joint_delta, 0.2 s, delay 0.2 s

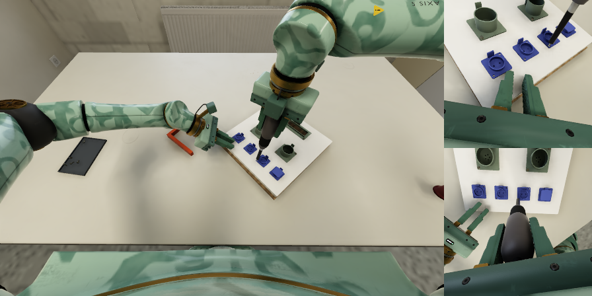R joints 113 36 -95 119 -114 105 -95, 422 -117 204, 0 0 -100, -57 -82 0, 34. L joints 84 29 -104 90 -60 34 -78, 481 -29 47, -8 -81 -58, -100 10 0, 15. Torso joints 253. Base. Head 0 58. Camera 171 0 513, 53 0 -85, 0 -100 0

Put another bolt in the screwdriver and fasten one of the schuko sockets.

R498498501501499500502466 L499498497497498500500500 B500500500
